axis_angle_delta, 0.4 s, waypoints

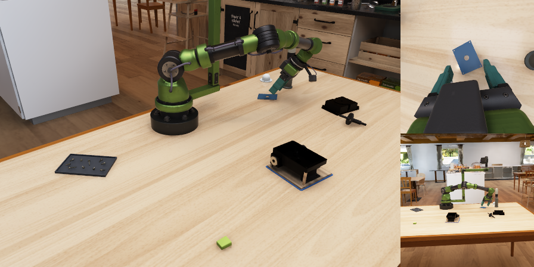R 89 465 45, -45 -28 -85, -33 94 -13, 74. Camera 875 -647 553, -66 58 -48, 66 75 0

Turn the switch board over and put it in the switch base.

position: 0.3 0.3 -1.0; rotation: 0.30 0.43 0.85 14.8
